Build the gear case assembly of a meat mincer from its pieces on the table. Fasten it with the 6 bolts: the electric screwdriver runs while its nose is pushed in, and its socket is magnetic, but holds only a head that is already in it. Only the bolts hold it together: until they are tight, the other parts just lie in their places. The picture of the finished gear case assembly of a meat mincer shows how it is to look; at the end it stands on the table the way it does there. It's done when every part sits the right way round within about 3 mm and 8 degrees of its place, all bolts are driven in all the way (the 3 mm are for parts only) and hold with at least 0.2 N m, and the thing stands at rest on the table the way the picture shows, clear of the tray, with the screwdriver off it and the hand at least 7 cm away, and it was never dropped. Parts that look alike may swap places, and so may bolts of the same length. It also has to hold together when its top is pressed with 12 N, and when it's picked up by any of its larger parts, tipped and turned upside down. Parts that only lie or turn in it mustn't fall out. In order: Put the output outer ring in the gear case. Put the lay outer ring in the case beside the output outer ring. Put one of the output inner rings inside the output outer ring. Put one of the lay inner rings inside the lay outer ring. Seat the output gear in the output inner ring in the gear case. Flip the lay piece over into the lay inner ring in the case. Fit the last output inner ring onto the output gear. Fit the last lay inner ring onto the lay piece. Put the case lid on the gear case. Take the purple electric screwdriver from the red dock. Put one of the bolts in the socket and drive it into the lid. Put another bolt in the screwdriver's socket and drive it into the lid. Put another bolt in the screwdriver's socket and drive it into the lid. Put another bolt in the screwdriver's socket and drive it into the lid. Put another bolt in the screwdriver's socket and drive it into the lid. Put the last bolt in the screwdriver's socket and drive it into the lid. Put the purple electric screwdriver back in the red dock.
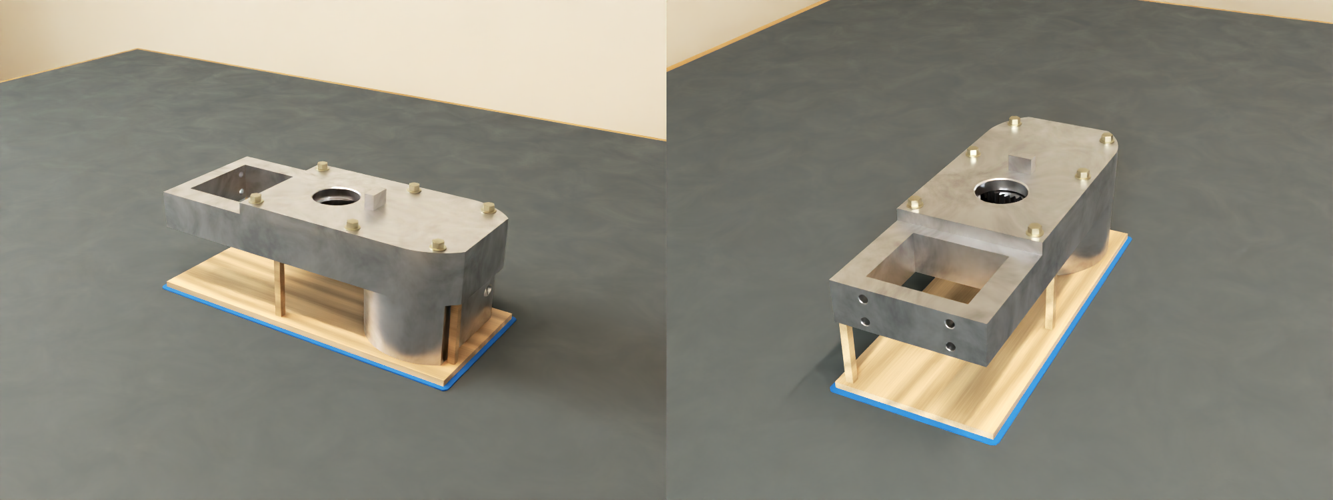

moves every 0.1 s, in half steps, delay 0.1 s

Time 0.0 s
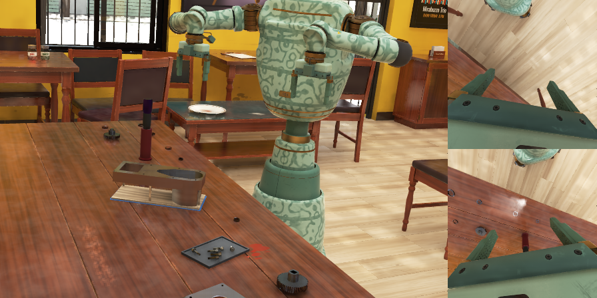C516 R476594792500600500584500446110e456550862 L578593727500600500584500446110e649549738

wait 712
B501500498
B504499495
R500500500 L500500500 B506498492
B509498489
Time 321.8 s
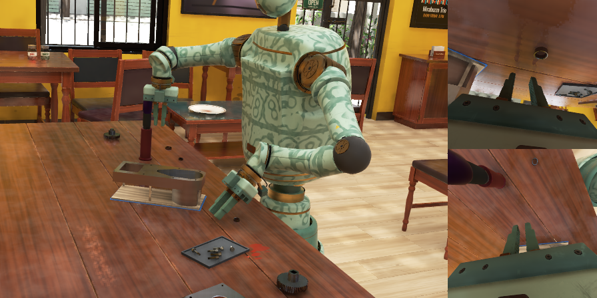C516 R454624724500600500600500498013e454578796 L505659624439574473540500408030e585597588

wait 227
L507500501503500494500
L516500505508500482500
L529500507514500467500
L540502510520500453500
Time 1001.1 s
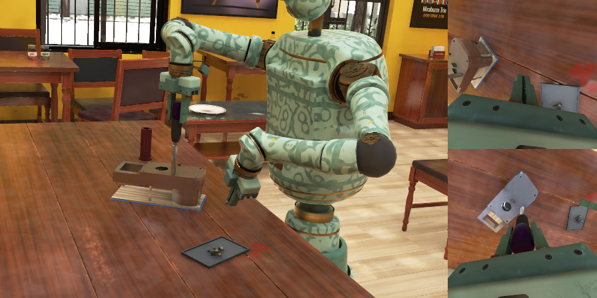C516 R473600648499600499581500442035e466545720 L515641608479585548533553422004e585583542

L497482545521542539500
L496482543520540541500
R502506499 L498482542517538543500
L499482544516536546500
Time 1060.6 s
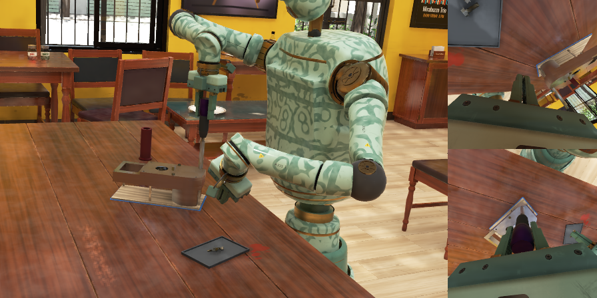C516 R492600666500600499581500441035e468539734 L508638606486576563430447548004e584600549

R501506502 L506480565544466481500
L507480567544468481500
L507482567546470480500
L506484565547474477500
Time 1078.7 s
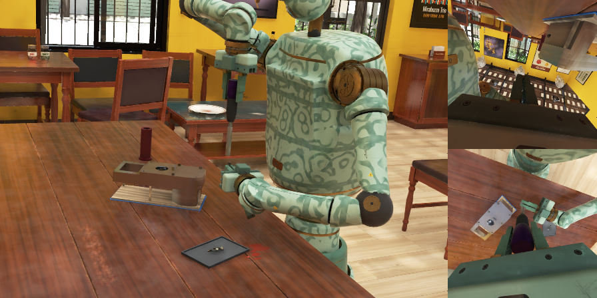C516 R511581644500600499581499441035e477521708 L513632647468500595405500468004e598624571

R501506522490500499500
R498512535484500495500
R497518545480500493500
R497520545480500493500
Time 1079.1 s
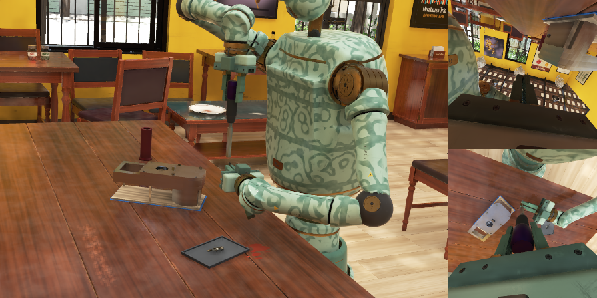C516 R511583649502599490580492441035e474524715 L513632647468500595405499468004e598624571

R498518538483500493500
R497512524488500495500
R499508514494500497500
R499506507 L500498500
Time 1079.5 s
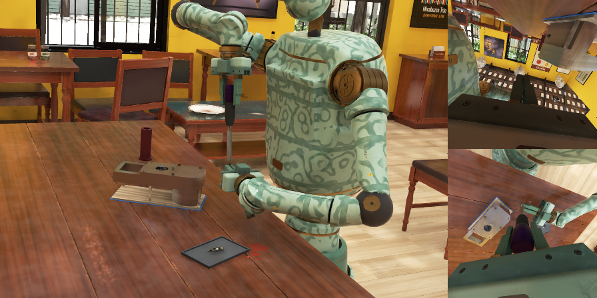C516 R510587656506597478580482443035e470532729 L513632647468500595405499468004e598624571

R501504502
R502504499
R502504499
hold
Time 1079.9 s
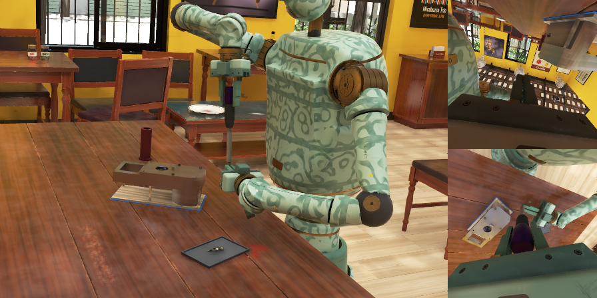C516 R510588656507597478580482443035e469533730 L513632647468500595405499468004e598624571

R501500502
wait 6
R500500500500500500500
R502500499
R503500496
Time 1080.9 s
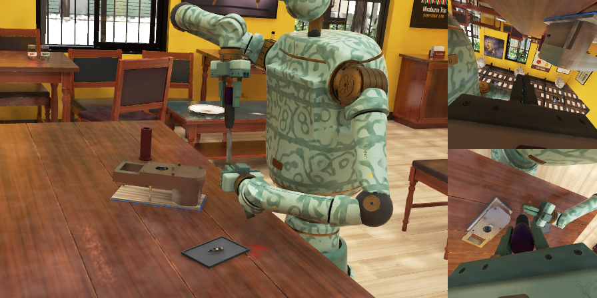C516 R510588656507597478580481443035e469534731 L513632647468500595405499468004e598624571

R504502495498496501500
R503502494499488503500
R503500494500480504500
R504500491501470506500
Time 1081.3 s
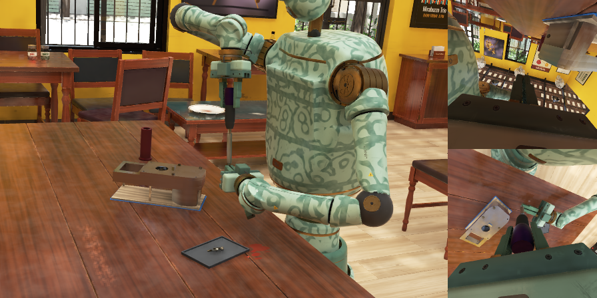C516 R510589655506597478582482446035e469534729 L513632647468500595405499468004e598624571

R505498488500462509500
R505498484503458510500
R507498483506454511500
R507498483506452511500e498514458
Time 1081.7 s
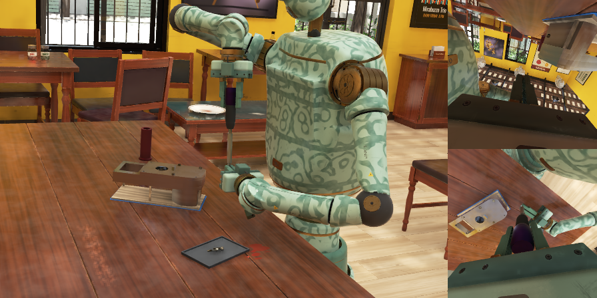C516 R511588653505598482594489468035e469534724 L513632646468500595405499468004e598624571

R506498485507452508500
R506498485507450508500
R506498485507448508500
R507496483508446507500
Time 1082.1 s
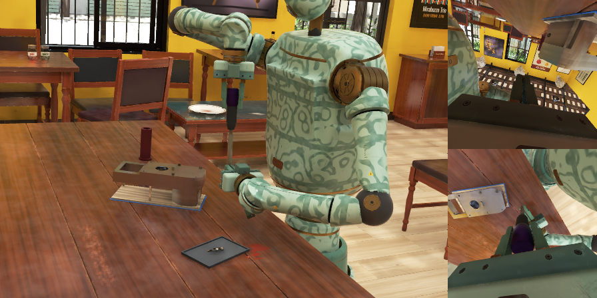C516 R512588650503599490600497502035e469536715 L513631647468500595405499468004e598623571

R506496485507448505500
R507496487506448503500
R504496491504448503500
R504496495501448502500e498526483
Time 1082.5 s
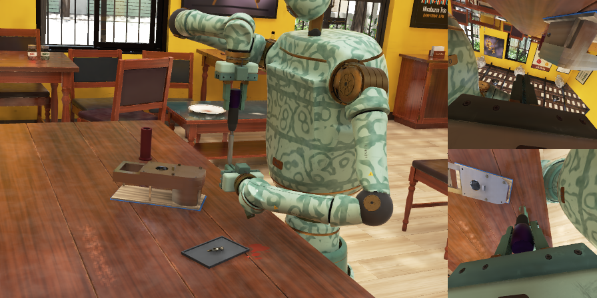C516 R513588647501600498592500540035e470537707 L513631647468499595405499468004e598623571

R502496499498450501500
R501496502497450499500
R501498502499454498500
R502498499500458500500
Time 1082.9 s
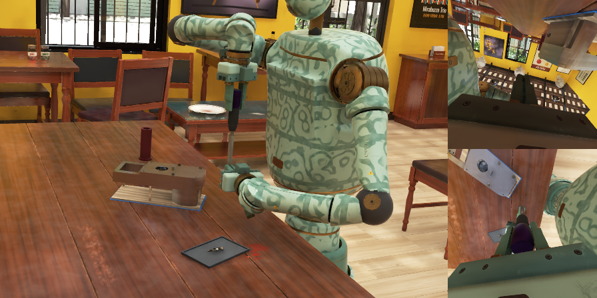C516 R513588647501600499571500570035e470542705 L513631647468499595405499468004e598623572

R503498501500468500500
R503498501
hold
hold
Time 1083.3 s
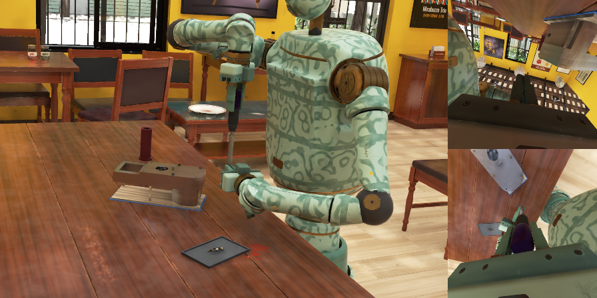C516 R513588647501600500553500585035e469545704 L513631647468500595405499468004e598623572

hold
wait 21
R500496500499498498500
hold
hold
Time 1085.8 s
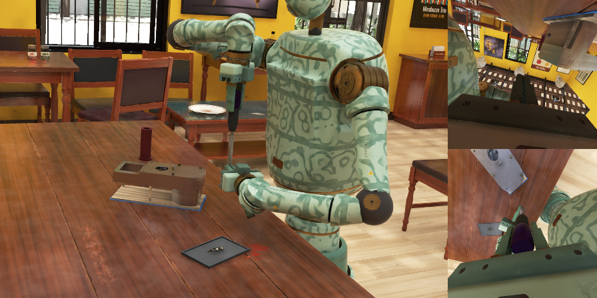C516 R513588647501600500553500585035e469545704 L513631647468499595405499468004e598623572

R503498501
hold
L501500502500500500514
hold
